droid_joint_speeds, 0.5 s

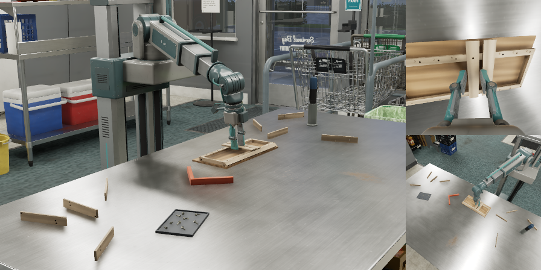R joints 23 75 100 64 9 -79 -22, 607 -202 37, 1 16 -99, 5 99 16, 29. Torso joints 690. Base. Camera 1688 -1865 578, -58 78 -25, 80 59 -1

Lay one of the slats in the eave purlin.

[-0.05, 0.05, 0.009, 0.009, -0.09, -0.01, 0.09, 0.91, 0.000, 0.000, 0.000, 0.000]
